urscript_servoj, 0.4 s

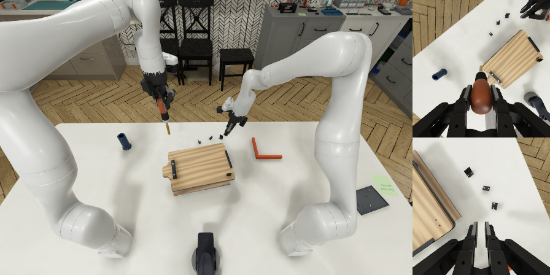R joints 7 39 -13 93 -10 44 56, 540 -114 871, 0 27 -96, 91 -39 -11, 13. L joints 15 17 -12 77 3 86 7, 460 159 1123, 1 -1 -100, -54 -84 0, 34. Camera -84 -1 1581, 63 -1 -77, -1 -100 0
servoj([0.1194, 0.6852, -0.2313, 1.6229, -0.1725, 0.7658, 0.9747]) # right
rq_move(216) # right
servoj([0.2580, 0.2946, -0.2025, 1.3374, 0.0580, 1.5064, 0.1217]) # left
rq_move(154) # left

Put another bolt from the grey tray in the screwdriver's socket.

servoj([0.4164, 0.8216, 0.0035, 1.3374, -0.0162, 0.9710, 0.6041]) # right
rq_move(214) # right
servoj([0.2568, 0.2936, -0.2004, 1.3354, 0.0633, 1.5092, 0.1242]) # left
rq_move(254) # left
